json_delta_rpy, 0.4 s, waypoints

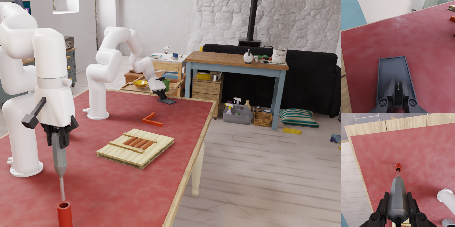R 415 -618 327, 0 0 -100, -99 11 0, 33. L 342 756 33, 64 -45 -62, -57 -82 0, 13. Camera 899 -1329 713, -22 91 -35, 97 25 4

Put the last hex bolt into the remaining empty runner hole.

{"right": {"position": {"x": -0.1, "y": -0.1, "z": 1.3}, "rotation": {"roll": -0.1, "pitch": 0.0, "yaw": 0.0}, "grip": 0.22}, "left": {"position": {"x": 0.0, "y": 0.1, "z": -3.7}, "grip": 0.00}}
